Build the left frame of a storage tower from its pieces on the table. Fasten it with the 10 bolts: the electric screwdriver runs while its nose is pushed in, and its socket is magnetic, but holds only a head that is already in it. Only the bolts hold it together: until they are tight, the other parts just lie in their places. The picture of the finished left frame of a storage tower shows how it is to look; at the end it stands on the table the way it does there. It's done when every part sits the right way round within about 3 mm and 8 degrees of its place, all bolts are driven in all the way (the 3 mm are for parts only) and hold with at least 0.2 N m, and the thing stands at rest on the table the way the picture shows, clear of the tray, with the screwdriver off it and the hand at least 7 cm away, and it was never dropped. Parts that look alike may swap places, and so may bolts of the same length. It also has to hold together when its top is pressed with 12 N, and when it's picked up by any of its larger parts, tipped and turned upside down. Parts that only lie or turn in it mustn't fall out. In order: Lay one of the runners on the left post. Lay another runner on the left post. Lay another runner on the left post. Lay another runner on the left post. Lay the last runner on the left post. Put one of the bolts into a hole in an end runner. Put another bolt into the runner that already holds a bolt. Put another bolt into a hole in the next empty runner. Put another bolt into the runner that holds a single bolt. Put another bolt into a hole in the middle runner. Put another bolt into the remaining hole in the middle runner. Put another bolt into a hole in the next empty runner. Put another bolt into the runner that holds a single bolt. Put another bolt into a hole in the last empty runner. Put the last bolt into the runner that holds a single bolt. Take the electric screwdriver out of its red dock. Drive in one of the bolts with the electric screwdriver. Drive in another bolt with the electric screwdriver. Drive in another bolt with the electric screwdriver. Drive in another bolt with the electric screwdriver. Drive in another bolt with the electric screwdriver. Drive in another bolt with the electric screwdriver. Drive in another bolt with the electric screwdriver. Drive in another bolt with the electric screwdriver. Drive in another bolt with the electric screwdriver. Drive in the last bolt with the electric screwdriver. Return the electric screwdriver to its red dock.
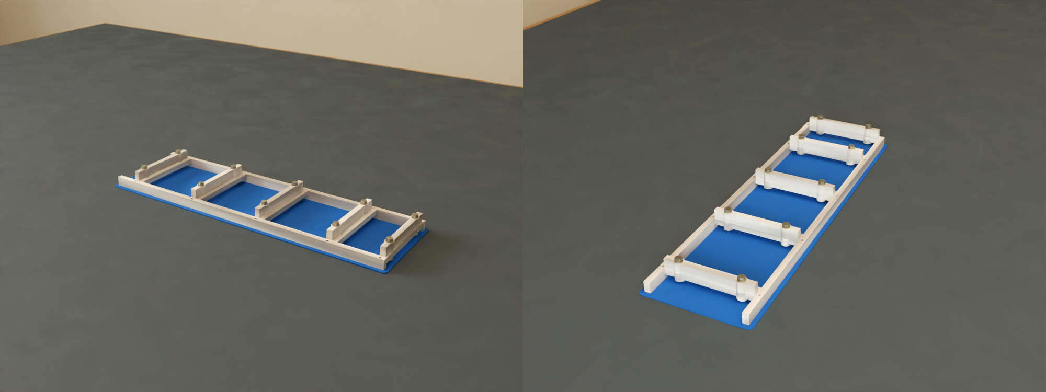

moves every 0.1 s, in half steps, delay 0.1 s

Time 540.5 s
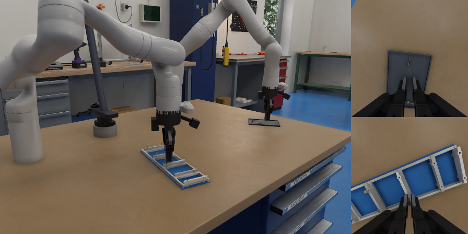C515 R498592465500600501510500401006e441492411 L615593596499600500489500401010e568455619

hold
hold
hold
hold
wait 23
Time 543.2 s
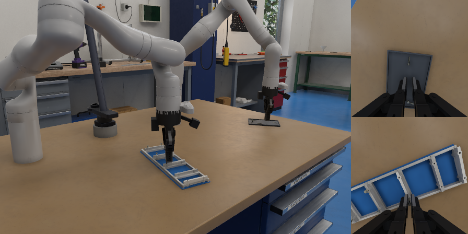C515 R498592465500600501510500401006e441492411 L615593596499600500489500401010e568455619

hold
hold
hold
hold
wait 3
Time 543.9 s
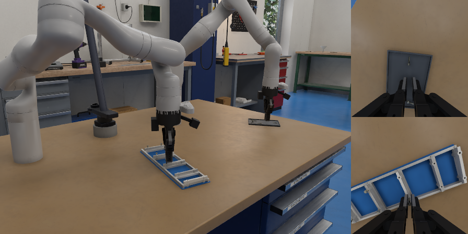C515 R498592465500600501510500401006e441492411 L615593596499600500489500401010e568455619

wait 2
R496512499
R496510499
R496508499
hold
R496510499
R496512499
R496514499
hold
R497516500
hold
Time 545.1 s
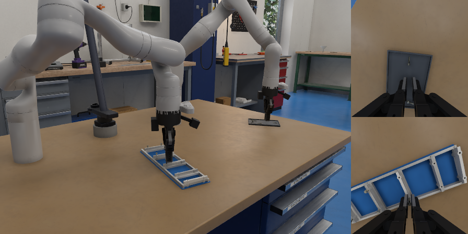C515 R498592465500600501510501401006e441492411 L615593596499600500489500401010e568455619

hold
hold
hold
hold
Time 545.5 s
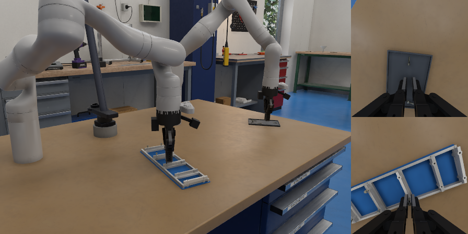C515 R498592465500600500510500401006e442492411 L615593596499600500489500401010e568455619

hold
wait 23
R496512499
R496508499
R496502499
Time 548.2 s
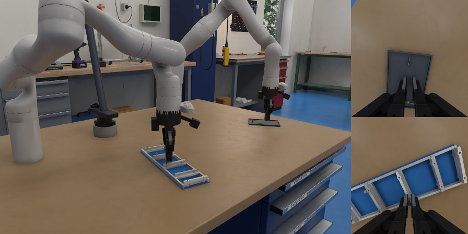C515 R498592465500600500510500401006e441492411 L615593596499600500489500401010e568455619

R496496499
R497490500
R503484500
R505488494e497502497
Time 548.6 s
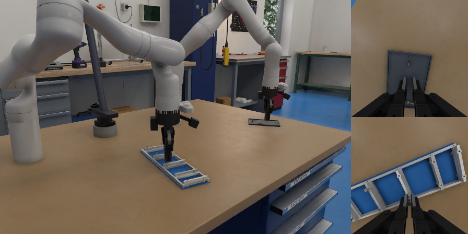C515 R498591465500600501510501401006e441491411 L615593596499600500489500401010e568455619

R508494488
R508498483
R508500486
R504500493
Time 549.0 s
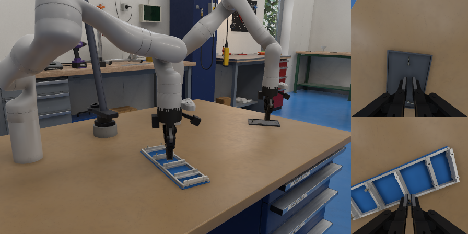C515 R499589462500600501510501401006e440492411 L615593596499600500489500401010e568455619

hold
hold
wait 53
R499500501
R496500510496500499500
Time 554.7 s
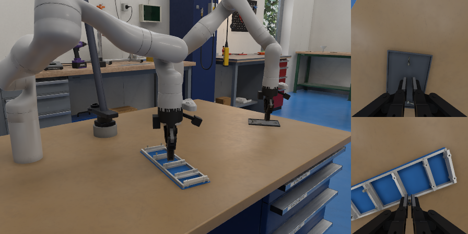C515 R500589461500600501510501401006e440492410 L615593596499600500489500401010e568455619

R493502516493500499500
R492504520493498499500
R490504513494500500500
R496504507
